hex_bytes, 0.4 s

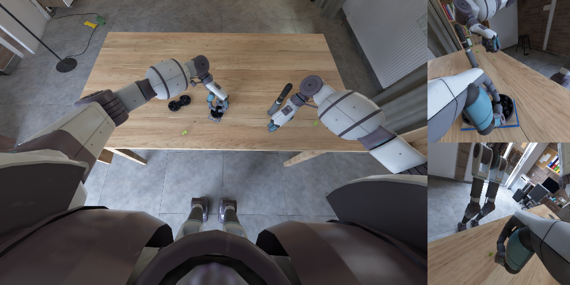R 325 692 351, 0 100 0, -85 0 -52, 0, tips 23 52 132, 28 65 134, 9 56 78. L 21 707 473, -7 94 -33, -98 0 20, 1, tips 25 -42 133, 27 -72 136, 9 -55 82. Base. Camera 1504, 0 93 36, 100 0 0

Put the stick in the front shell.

800800800800800800FFF80080080080080080080080080081A7FC801800800800FFF800800800800800800800800800800800800
